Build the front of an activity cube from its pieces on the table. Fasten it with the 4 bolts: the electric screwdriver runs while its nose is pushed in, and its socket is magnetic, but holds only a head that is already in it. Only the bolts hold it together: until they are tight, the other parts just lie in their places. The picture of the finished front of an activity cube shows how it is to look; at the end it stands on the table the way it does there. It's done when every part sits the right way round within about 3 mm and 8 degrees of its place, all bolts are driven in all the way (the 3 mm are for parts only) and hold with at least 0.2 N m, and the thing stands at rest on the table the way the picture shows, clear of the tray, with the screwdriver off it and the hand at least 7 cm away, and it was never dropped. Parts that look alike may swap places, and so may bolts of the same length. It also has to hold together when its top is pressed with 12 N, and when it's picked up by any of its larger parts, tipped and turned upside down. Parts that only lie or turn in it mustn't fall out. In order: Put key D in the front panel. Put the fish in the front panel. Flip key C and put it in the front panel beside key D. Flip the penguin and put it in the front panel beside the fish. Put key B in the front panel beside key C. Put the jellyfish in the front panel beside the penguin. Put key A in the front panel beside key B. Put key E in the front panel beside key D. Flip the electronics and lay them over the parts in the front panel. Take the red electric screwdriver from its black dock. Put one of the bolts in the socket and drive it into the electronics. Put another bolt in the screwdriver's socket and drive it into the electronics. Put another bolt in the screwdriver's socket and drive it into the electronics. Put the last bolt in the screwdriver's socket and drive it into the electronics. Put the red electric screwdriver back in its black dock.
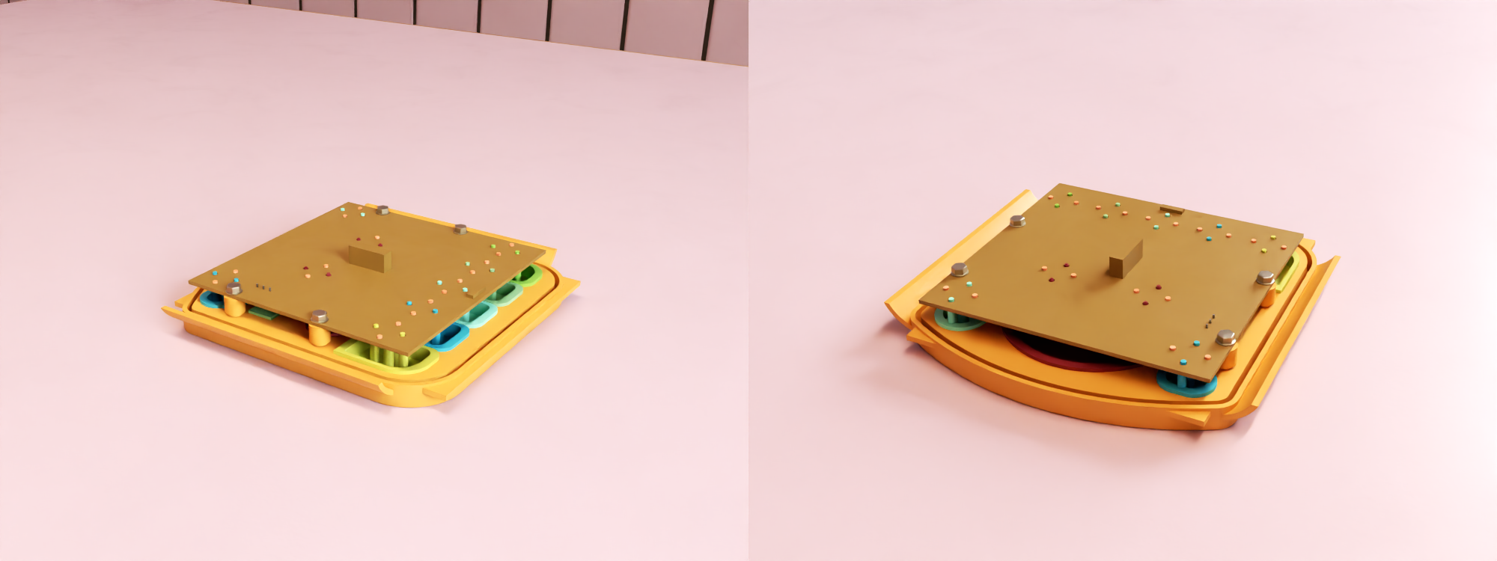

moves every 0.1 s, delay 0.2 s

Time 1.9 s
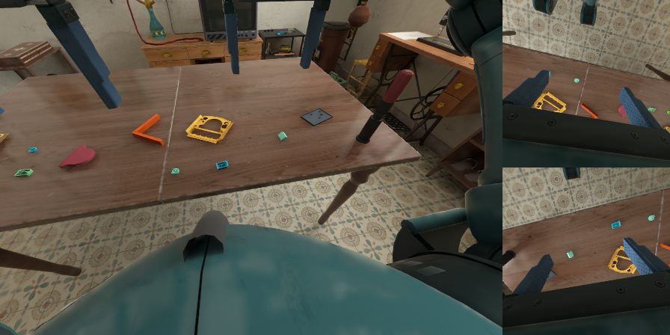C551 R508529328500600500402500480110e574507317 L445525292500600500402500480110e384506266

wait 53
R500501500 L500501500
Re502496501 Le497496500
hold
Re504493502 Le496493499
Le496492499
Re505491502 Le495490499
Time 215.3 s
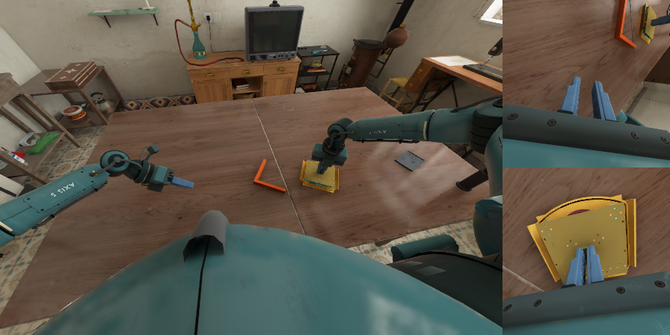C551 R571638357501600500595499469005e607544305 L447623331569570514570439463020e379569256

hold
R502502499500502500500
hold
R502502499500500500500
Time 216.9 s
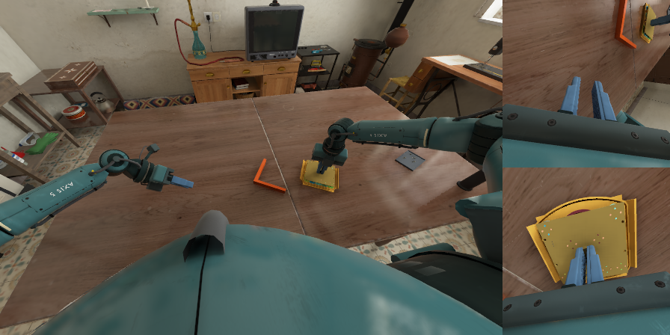C551 R571638357501600501595499468005e608546303 L446622331569571514570439463020e378569255

R500502498499501500500
R501502499
hold
hold
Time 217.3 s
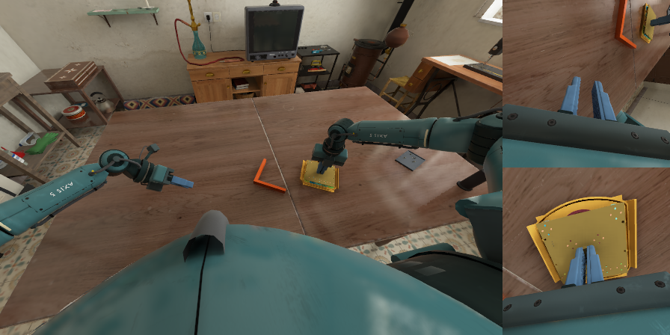C551 R571638357501600501595499469005e608546303 L446622331569571514570439463020e378569256

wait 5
Re505528488
hold
hold
hold
hold
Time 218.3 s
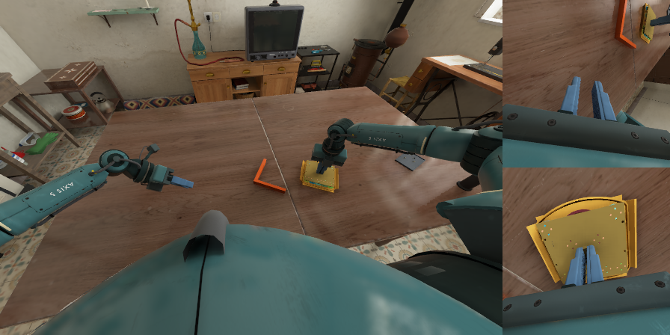C551 R571639357501600501595499469005e609553300 L446622331569571514570439463020e378569256

hold
R502502500499500500515
R502502500499500500508
hold
hold
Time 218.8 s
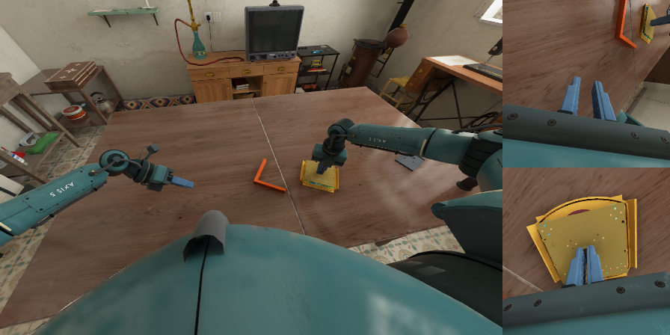C551 R571639357501600501595500469005e609553300 L446622331569571514570439463020e379569256

hold
hold
R500499500
R500494500
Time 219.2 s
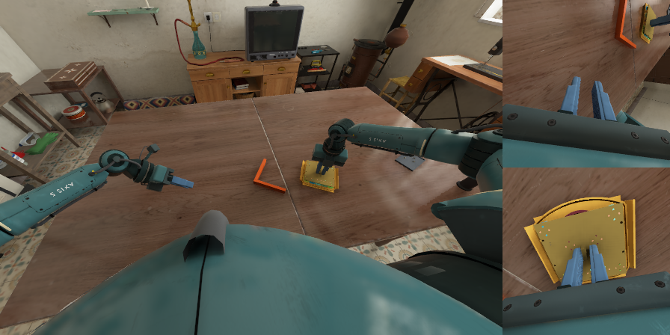C551 R571639357501600500595499469012e609553300 L446622331569571514570439463020e378569256

R500487501
R499480501
R499478500
R500482500
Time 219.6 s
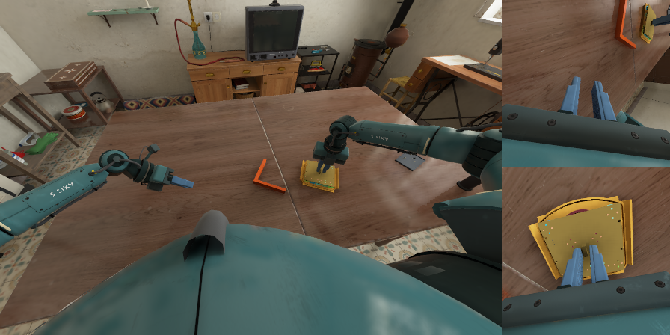C551 R571635357501600500595499469013e610552300 L446622331569571514570439463020e378569256

R500488500
hold
hold
R500500500
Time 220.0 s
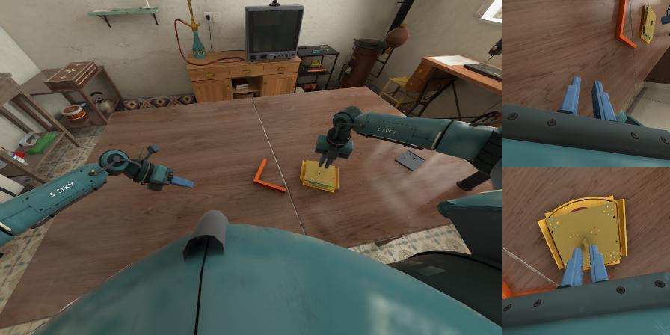C551 R571628357501600500595499469013e612550299 L446622331569571514570439463020e378569255

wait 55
B500499500
B500497500
B500495500
B500493500
B500491500
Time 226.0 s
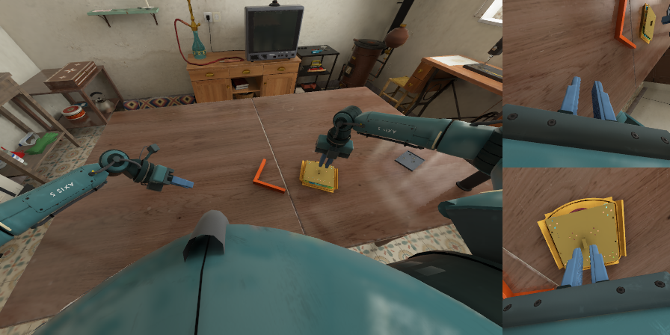C551 R571628357501600500595499469013e611550298 L446622331569571514570439463020e378569255

B500490500
B500488500
B500486500
B500484500
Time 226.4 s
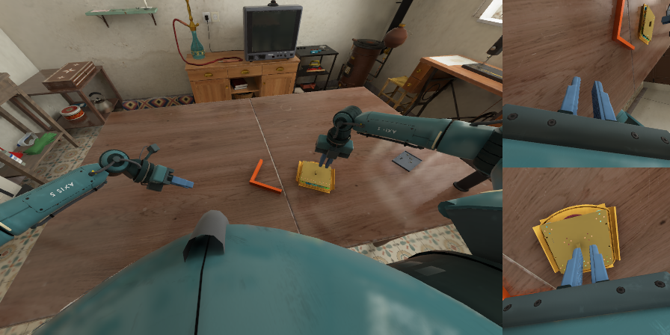C551 R571628357501600500595499469013e611550298 L446622331569571514570439463020e378569255

B500483500
B500481500
B500479500
B500478500
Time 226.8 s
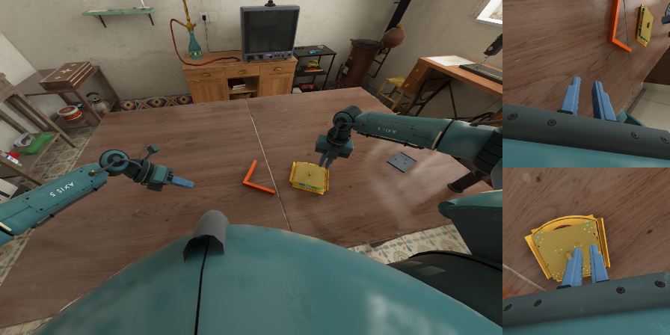C551 R571628357501600500595499469013e611550298 L446622331569571514570439463020e377569255

B500476500
B500475499
B500474499
B500472500
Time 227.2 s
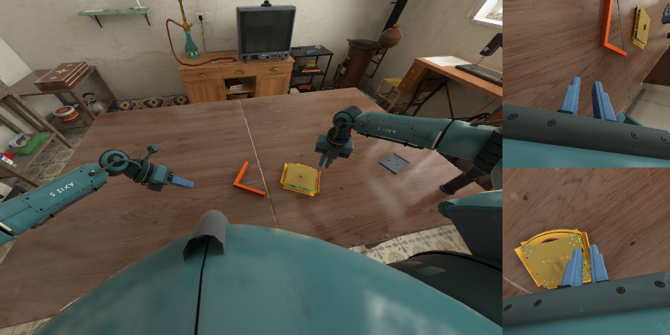C551 R571628357501600500595499469013e610550298 L447622331569571514570439463020e377569255

B500470500
B500470500
B499469500
B499467500
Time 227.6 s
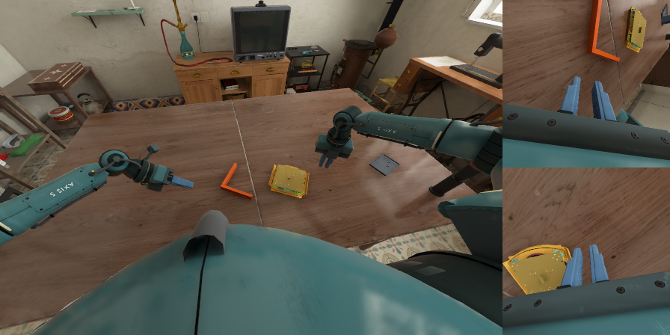C551 R571628357501600500595499469013e610550298 L446622331569571514570439463020e377569255

B500466500
B500466500
B500464500
B500463500
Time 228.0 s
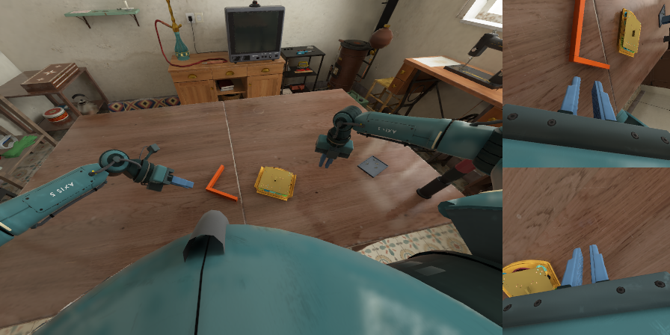C551 R571628357501600500595499469013e610550298 L446622331569571514570439463020e376569255

B500462499
B500462499
B500462500
B500461500
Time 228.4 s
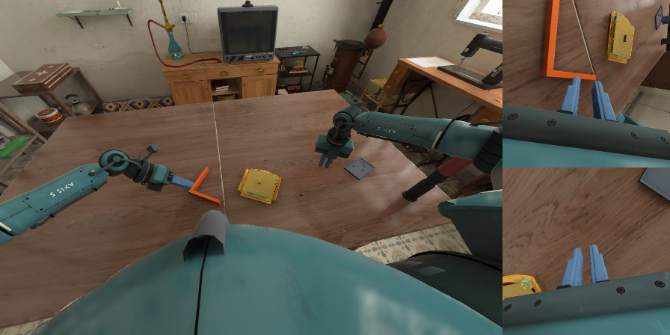C551 R571628357501600500595499469013e609550298 L446622331569571514570439463020e376569255

B500460500
B500460500
B500461500
B500460500
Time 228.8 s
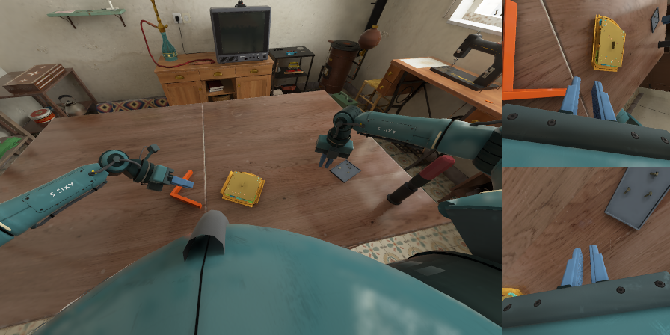C551 R571628357501600500595499469013e609550298 L446622331569571514570439463020e376569255

B500459500
B500459499
B499459499
B499461500
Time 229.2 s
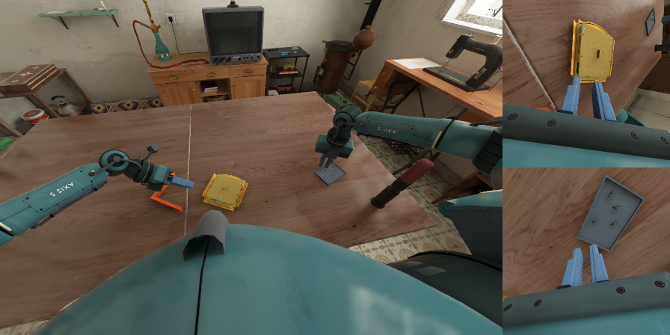C551 R571628357501600500595499469013e609550298 L446622331569571514570439463020e376569255

B500461500
B500461500
B500461500
L500500500 B500461500
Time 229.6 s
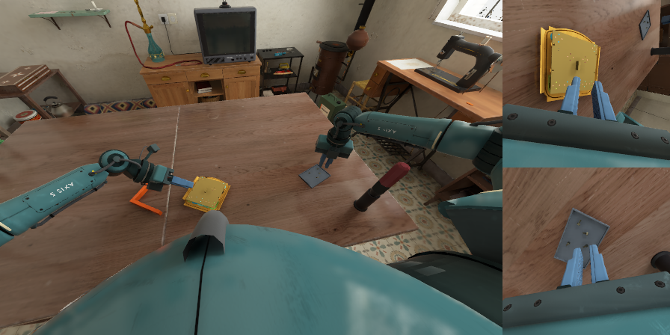C551 R571628357501600500595499469013e610550298 L446622331569571514570439463020e376569255

B500462500
B500463500
B500463500
B500464499
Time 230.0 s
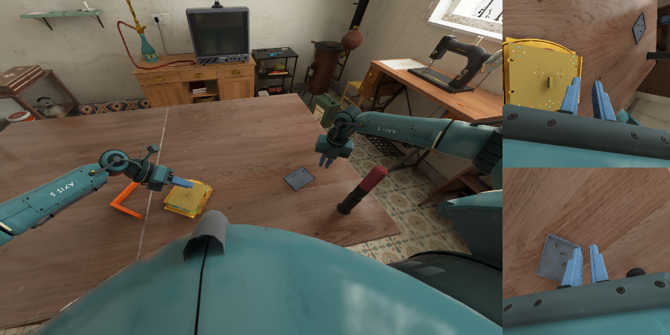C551 R571628357501600500595499469013e610550298 L446622331569571514570439463020e376569255

B500465499
B500466500
B500467500
B500468500
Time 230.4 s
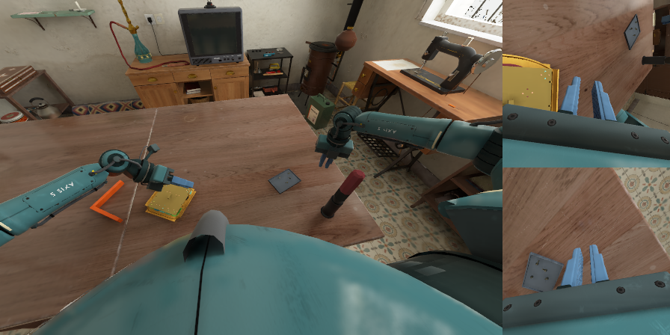C551 R571628357501600500595499469013e610550298 L446622331569571514570439463020e377569255

B500470500
B500471500
B500472500
B500473500
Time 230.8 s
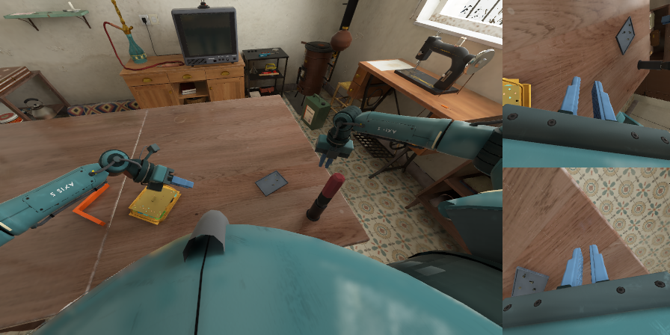C551 R571628357501600500595499469013e610550298 L446622331569571514570439463020e377569255

B500475500
B499476500
B499477500
B500479500
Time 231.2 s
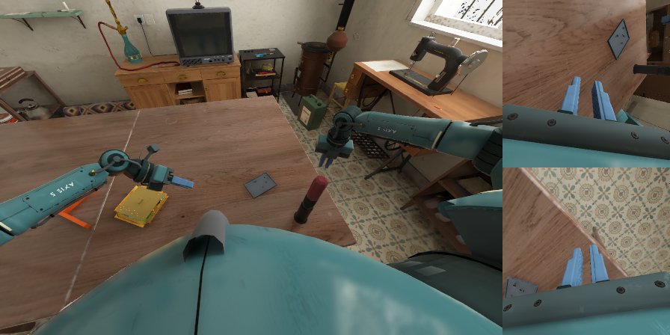C551 R571628357501600500595499469013e610550298 L446622331569571514570439463020e377569255

B500481500
B500483499
B500484499
B500486500
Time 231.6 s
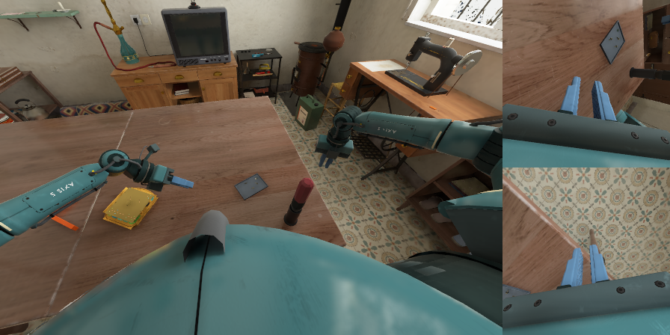C551 R571628357501600500595499469013e611550298 L446622331569571514570439463020e377569255

B500488500
B500490500
B500491500
B500493500
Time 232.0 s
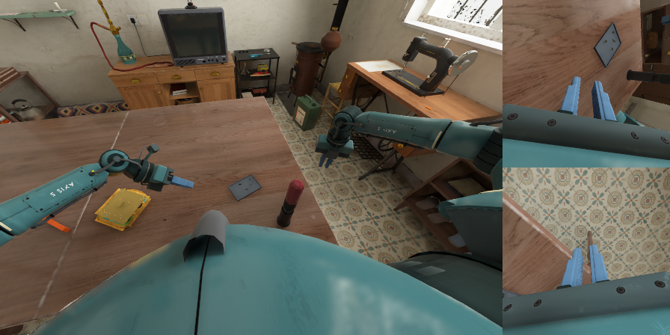C551 R571628357501600500595499469013e611550298 L446622331569571514570439463020e378569255

B500495500
B500497500
hold
hold
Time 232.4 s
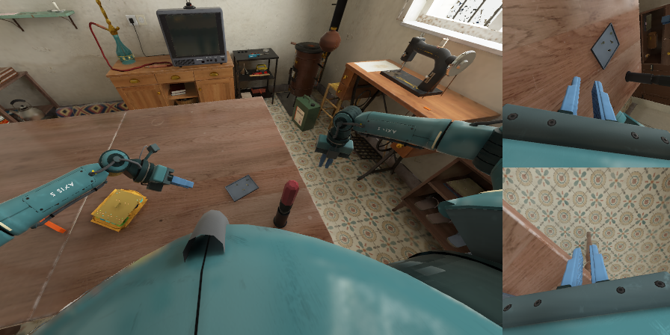C551 R571628357501600500595499469013e611550298 L446622331569571514570439463020e378569256

hold
hold
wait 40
L501497500
L503491499500500501500
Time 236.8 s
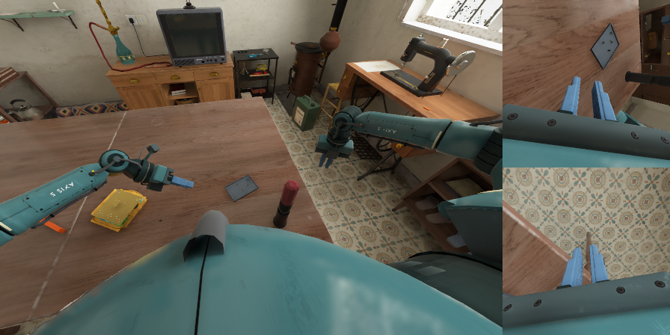C551 R571628357501600500595499469013e612550298 L446622331569571514570439463020e378569256

L509485497499499504538
L519480494497499507500
L528477491496498510500
L534475488496498513500
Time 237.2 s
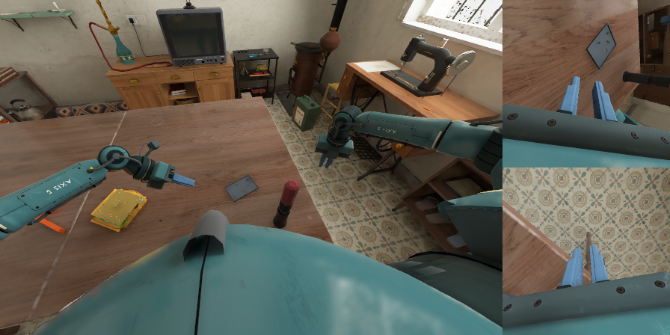C551 R571628357501600500595499469013e612550299 L449618330566573514573441465026e378567256

L536475486495498514500
L538474487495497514500
L538474487495497514500
L539474487495497514500
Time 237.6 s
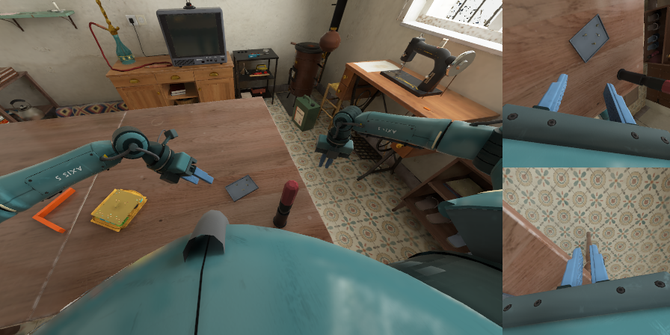C551 R571628357501600500595499469013e612550299 L464607325550586511584454471058e381561266

L538474488496497514500
L538474487496497514500
L539474487496496514500
L539473487496496515500
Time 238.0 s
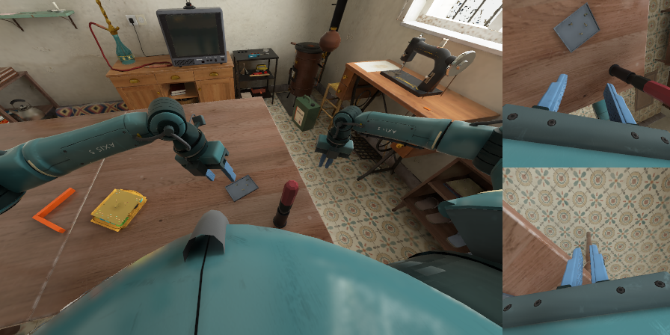C551 R571628357501600500595499469013e612550298 L481595319530595507593472477058e394553283

L537474488496497514500
L537476488496498512500
L536481488497498509500
L534487489498498506500
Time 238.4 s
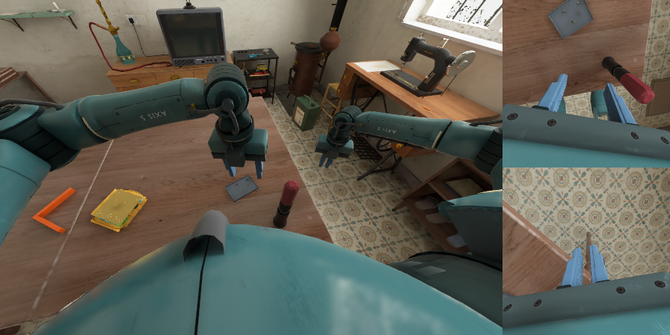C551 R571628357501600500595499469013e612550298 L498583314509600502598492483058e417542298

L533492489499499504500
L532497490
L528500492
L521501494
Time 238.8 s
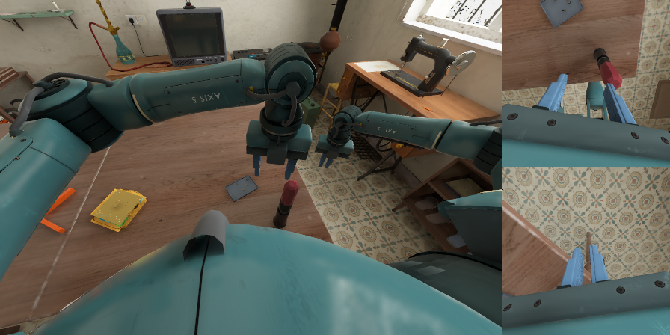C551 R571628357501600500595499469013e612550298 L513578309500600500599500485058e438535303

L513501496
L506500498
hold
hold
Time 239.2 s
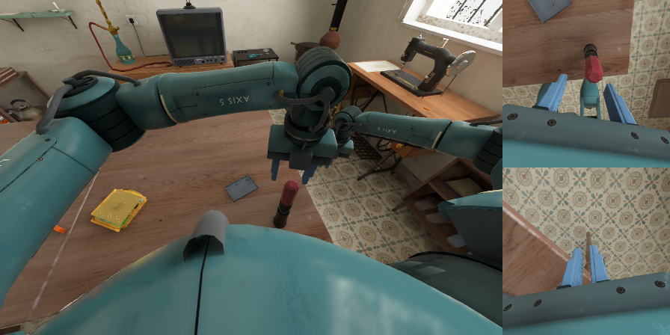C551 R571628357501600500595499469013e612550299 L521578306500600500599500485058e447535303

hold
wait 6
L503504501500497500500
L507508501500493501500
L508516501500492501500
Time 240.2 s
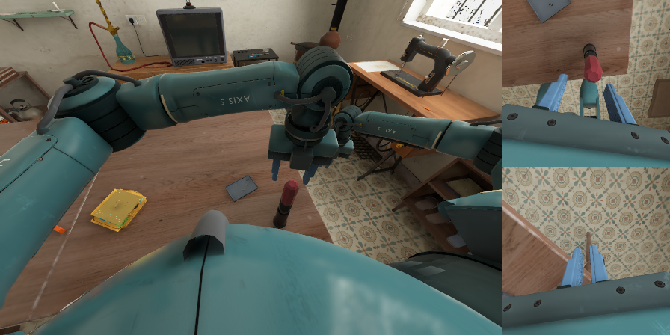C551 R571628357501600500595499469013e612550298 L521578306500600500599500485058e447534303

L507524501500494500500
L503529500
L501530500
L500530500
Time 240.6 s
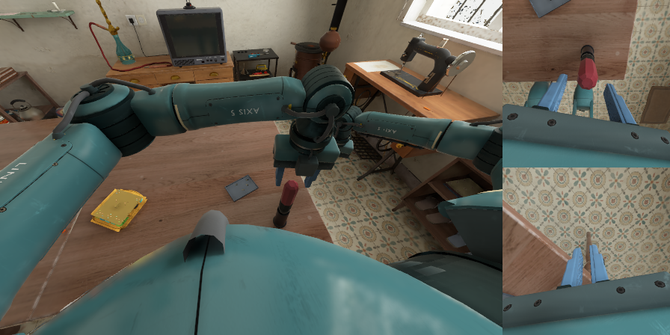C551 R571628357501600500595499469013e612550299 L524585307499600500600501495058e450537302

L499529500
L499524500
L500516500
L500509500
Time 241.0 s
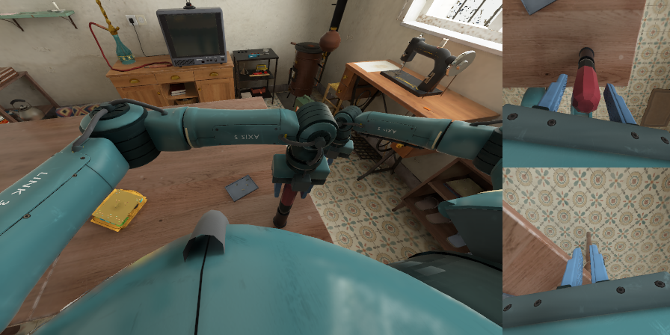C551 R571628357501600500595499469013e612550298 L524598307499600500600501496058e450544302

hold
hold
L500499500500499500460
L500500500500499500460
